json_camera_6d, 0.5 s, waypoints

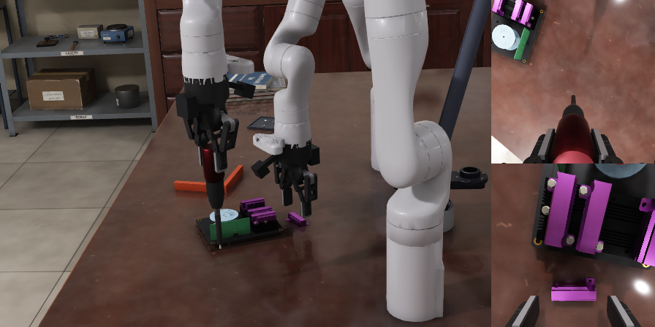R 108 84 1738, 7 93 37, -48 -29 83, 68. L -58 -14 1410, 6 93 37, 63 25 -73, 37. Camera 1524, -7 -93 -36
{"right": {"position": [0.108, 0.084, 1.738], "rotation": [-0.876, 0.235, -0.420, -0.476, -0.293, 0.829], "gripper": 0.068}, "left": {"position": [-0.058, -0.014, 1.410], "rotation": [0.771, -0.281, 0.571, 0.633, 0.251, -0.732], "gripper": 0.037}}

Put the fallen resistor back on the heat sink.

{"right": {"position": [0.109, 0.103, 1.746], "rotation": [-0.877, 0.233, -0.421, -0.476, -0.292, 0.830], "gripper": 0.068}, "left": {"position": [-0.058, -0.015, 1.410], "rotation": [0.771, -0.282, 0.571, 0.633, 0.251, -0.732], "gripper": 0.000}}
